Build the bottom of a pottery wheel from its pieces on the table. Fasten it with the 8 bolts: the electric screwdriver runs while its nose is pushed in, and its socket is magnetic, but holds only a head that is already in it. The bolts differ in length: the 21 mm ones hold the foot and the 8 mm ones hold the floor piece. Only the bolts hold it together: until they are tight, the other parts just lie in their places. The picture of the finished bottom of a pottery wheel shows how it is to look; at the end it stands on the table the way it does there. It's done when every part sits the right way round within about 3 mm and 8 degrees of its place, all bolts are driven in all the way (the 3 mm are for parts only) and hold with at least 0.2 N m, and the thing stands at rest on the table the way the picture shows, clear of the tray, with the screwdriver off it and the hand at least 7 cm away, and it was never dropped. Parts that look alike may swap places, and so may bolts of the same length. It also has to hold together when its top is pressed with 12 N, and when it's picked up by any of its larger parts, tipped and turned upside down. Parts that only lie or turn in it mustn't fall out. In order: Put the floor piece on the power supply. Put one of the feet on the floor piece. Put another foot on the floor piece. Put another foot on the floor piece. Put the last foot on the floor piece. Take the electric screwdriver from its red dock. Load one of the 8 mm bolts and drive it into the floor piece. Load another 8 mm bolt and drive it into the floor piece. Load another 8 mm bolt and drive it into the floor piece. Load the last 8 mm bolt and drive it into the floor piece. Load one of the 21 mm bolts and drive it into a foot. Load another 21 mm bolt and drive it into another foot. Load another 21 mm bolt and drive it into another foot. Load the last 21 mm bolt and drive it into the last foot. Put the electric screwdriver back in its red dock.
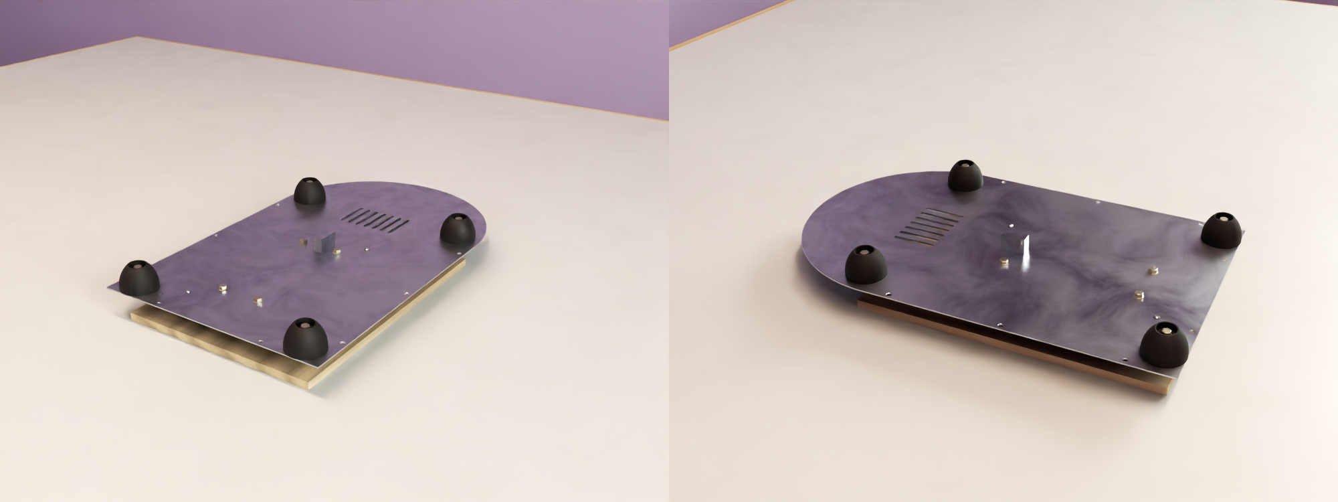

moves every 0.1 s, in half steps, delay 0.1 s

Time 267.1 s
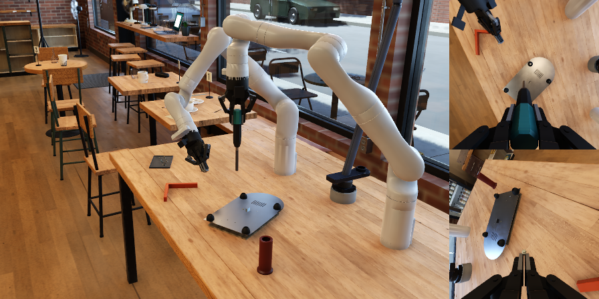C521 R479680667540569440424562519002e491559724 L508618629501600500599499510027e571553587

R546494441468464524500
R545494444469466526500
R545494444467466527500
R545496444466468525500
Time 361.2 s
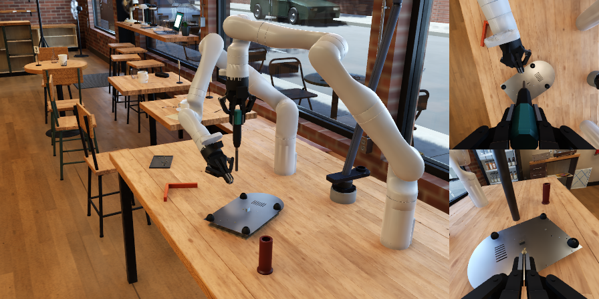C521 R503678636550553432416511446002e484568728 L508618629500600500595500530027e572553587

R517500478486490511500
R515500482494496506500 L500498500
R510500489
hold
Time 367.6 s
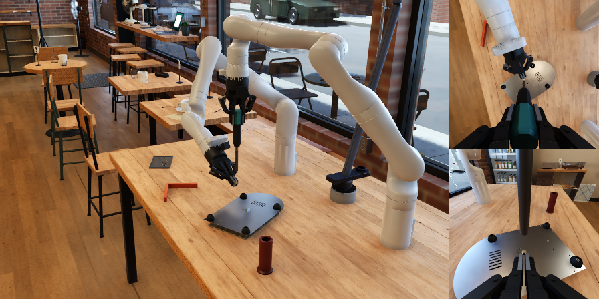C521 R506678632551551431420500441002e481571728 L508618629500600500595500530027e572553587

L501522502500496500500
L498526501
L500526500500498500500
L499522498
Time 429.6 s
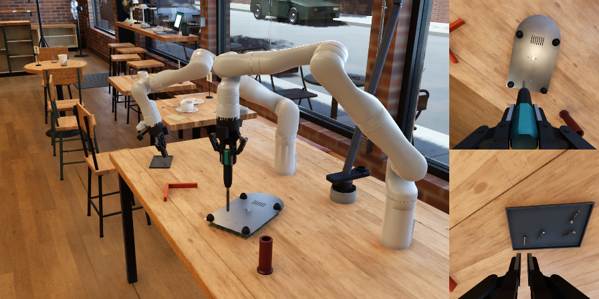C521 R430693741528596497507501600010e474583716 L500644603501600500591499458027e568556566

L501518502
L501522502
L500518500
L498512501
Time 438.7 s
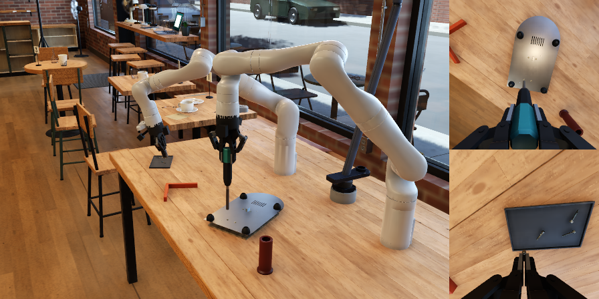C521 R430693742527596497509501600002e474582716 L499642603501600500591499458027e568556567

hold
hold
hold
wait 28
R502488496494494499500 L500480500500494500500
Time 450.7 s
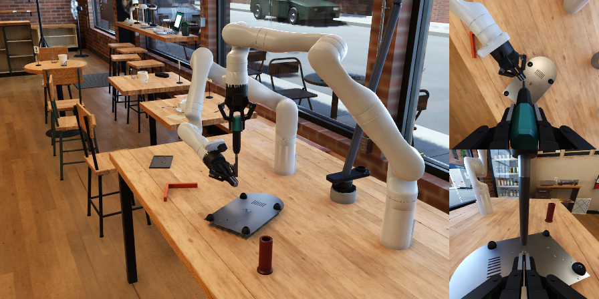C521 R506678631556536425420500441002e473584735 L508624629501600500600499505027e571553585

L500508500
R500498500 L500506500
L500504500
hold
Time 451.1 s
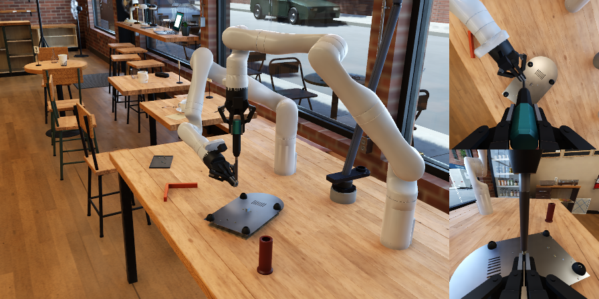C521 R506678631556536425420500441002e473584735 L508627629501600500600499505027e571553585

L500500500
L500500500
L500502500
hold
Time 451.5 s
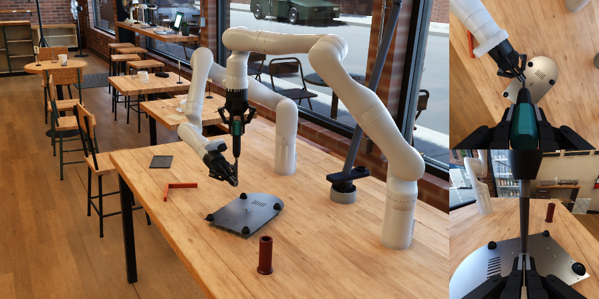C521 R506678631556536425420500441002e474583735 L508627629501600500600499505027e571553585

hold
L502500499
L500502500
L500502500
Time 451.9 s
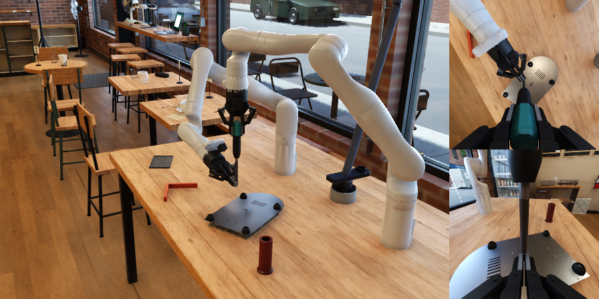C521 R506678631556536425420500441002e473583735 L508628629501600500600499505027e571553585

hold
L500500500
hold
L500500500
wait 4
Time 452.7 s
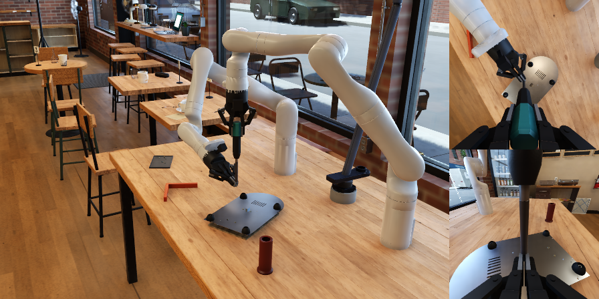C521 R506678631556536425420500441002e473583735 L508629629501600500600499505027e571553584

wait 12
R500500500497500499514
R500500500500500500512
R500500500500500500500
hold
R500502500
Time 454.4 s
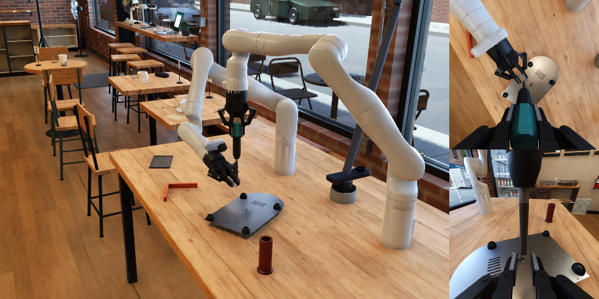C521 R506678631556536425420500440020e473583735 L508629629501600500600499505027e571553584

R492500510502500499500
R481500523503502498500
R470500539512506493500e515478505
R465502550523510484492
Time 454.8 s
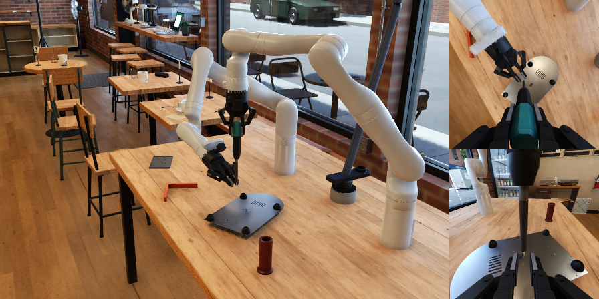C521 R505678633556536425420501441018e474583736 L508629629501600500600499505027e571553584

R458502558533514477500
R454504566538518474500e529454478
R451504570541520475500
R449504574543522474500
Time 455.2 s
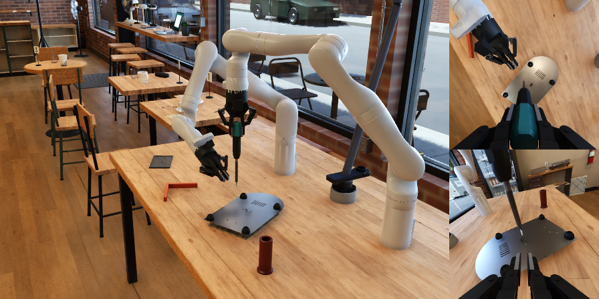C521 R497678644554543427416522450010e479575734 L508629629501600500600499505027e571553584

R447504575543522474500 L502498487
R449504574543524474500 L507498465
R449504574541526475500 L509496438
R448506576542528477500 L512496420
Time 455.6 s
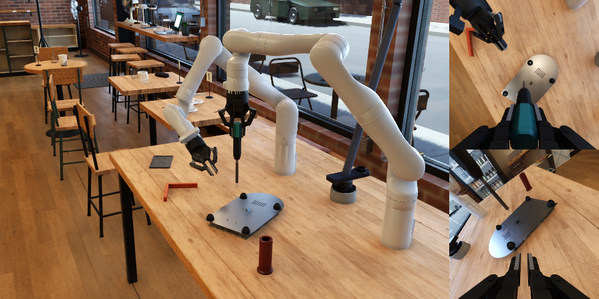C521 R485679662551555434417552479010e484568731 L508629626501600500600499505027e573552582

R448506576540530478500 L515496406
R451504573540530478500e506492480 L515496399
R449504574541532479500 L514496397
R448504572540534480500 L514498397
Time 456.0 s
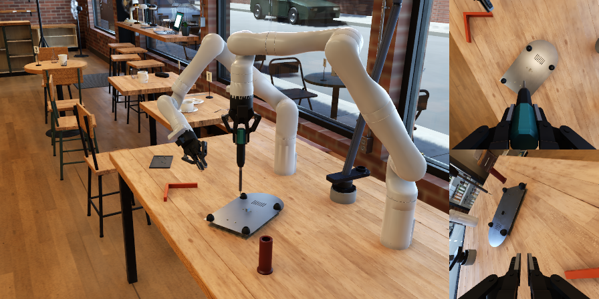C521 R474681678548565441427567515010e485566729 L511629607500600501600500505027e580546571

R447506575538534481500 L514504405
R452506574538534481500 L513516417
R449506574537536484500 L510530440e513498468
R447506575538538486500 L506544464
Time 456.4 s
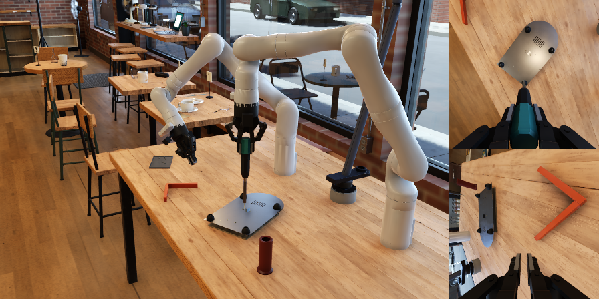C521 R464681695544574449446567551010e485566727 L514630587500600501600500505027e588543562

R448506576537538487500 L502544485
R447506575535540488500 L501536494
R450506575535542488500 L499522498
R448504576536542490500e484522489
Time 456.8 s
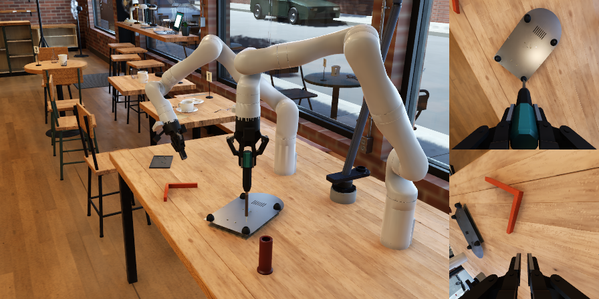C521 R452682711538582458472554579010e483569726 L514639582501600501600499505027e587544558

R448504576534542491500 L500500500
R449502574533542492500
R450504575532544495500
R449506578531544497500
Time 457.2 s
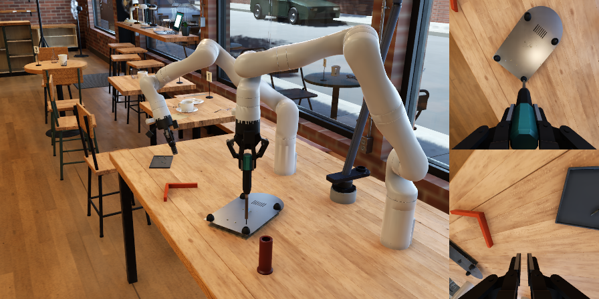C521 R442683727533589468503533595010e479574725 L515640582501600501600499505027e587544558

R448510576531544497500
R452514571529542498500
R460522557525538499500
R470530542520532502500
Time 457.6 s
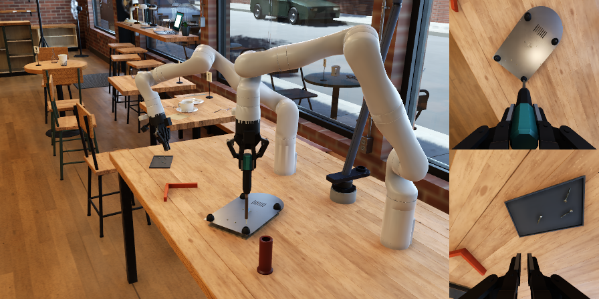C521 R431685743527594479535511593010e475581726 L515640582501600501600499505027e587544558

R481536523514522501500
R492532510508512502500e491518485
R498524501
R500510500
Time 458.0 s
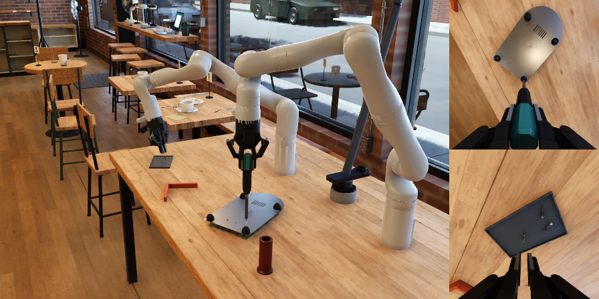C521 R427691750524596485551501586010e471586726 L515640582501600501600499505027e587544558

R501502497500500500500
hold
R500500500
hold
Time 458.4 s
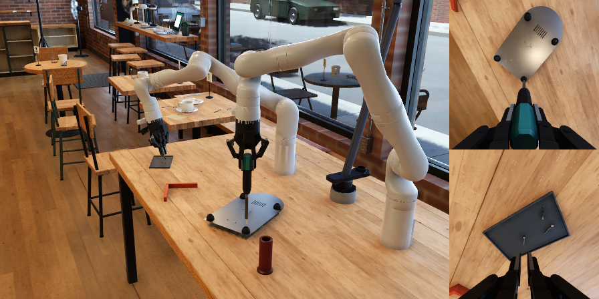C521 R427693750524596485551501586010e471587725 L515640582501600501600499505027e587544558

hold
hold
hold
hold
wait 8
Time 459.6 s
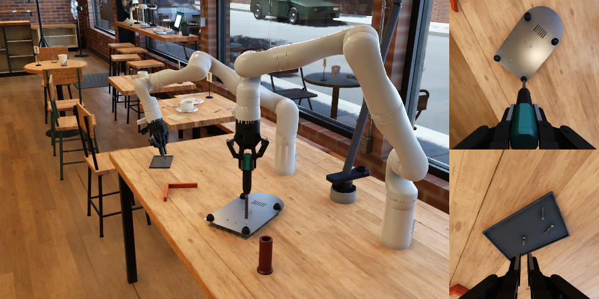C521 R427693750524596485551501586010e471587725 L515640582501600501600499505027e587544558

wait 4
L500500500
L500506500
L499512498
L499514498
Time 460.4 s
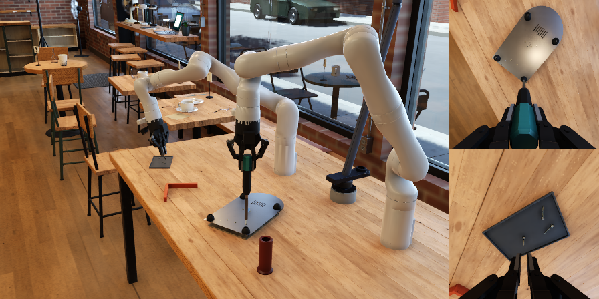C521 R427693750523596485551501586010e471587725 L514641582501600501600499505027e587544558

L500508500
L500504500
L500504500
hold
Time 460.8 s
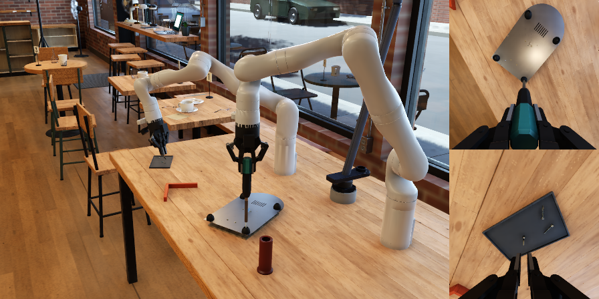C521 R427693750524596485551501586010e471587725 L514643582501600501600499505027e586544558

L500502500
hold
L500500500
L500500500
L500500500
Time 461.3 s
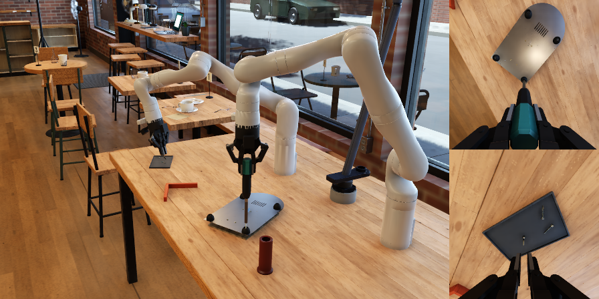C521 R427693750524596485551501586010e471587725 L514644582501600501600499505027e586545558

L500502500
hold
hold
L500500500
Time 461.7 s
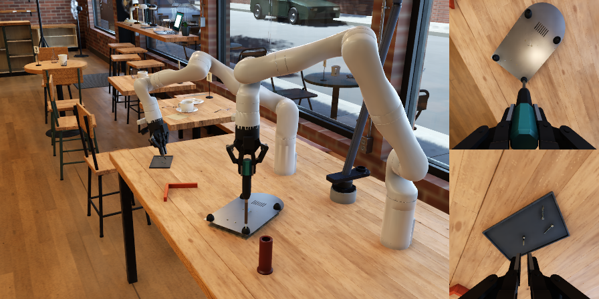C521 R427693750524596485551501586010e471587725 L514645582501600501600499505027e586545558

hold
L500500500
hold
hold
hold
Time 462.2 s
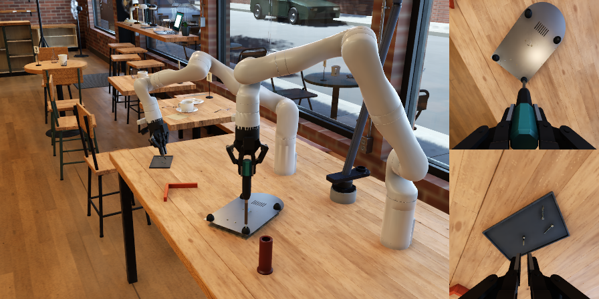C521 R427693750524596485551501586010e471587725 L514645582501600501600499505027e586545558

hold
hold
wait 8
L500500500
L499506498
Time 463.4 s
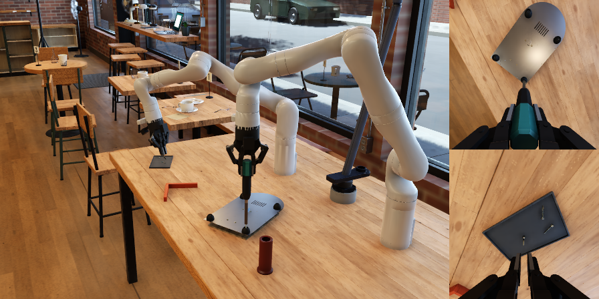C521 R427693750524596485551501586010e471587725 L514645582501600501600499505027e586545558

L499510498
L501508497
L502504499
L500504500
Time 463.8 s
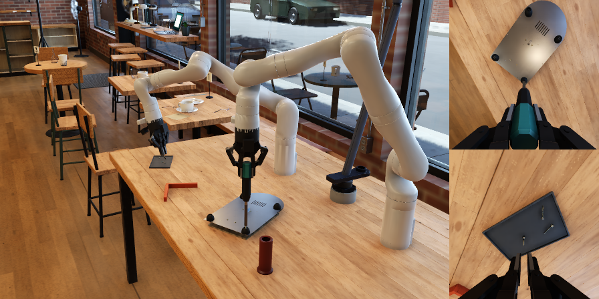C521 R427693750524596485551501586010e471587725 L514647581501600501600499505027e585545557

hold
L500502500
hold
L500500500
